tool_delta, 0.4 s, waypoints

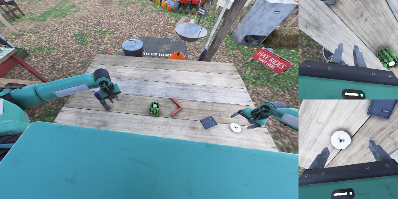R 644 678 237, -1 100 1, -68 -1 73, 102. L -232 570 350, 0 100 0, 88 0 48, 27. Base. Camera 792, 0 85 53, 100 0 0

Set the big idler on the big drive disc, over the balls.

R478466540501500498500 L500500500500500500500 B500500500
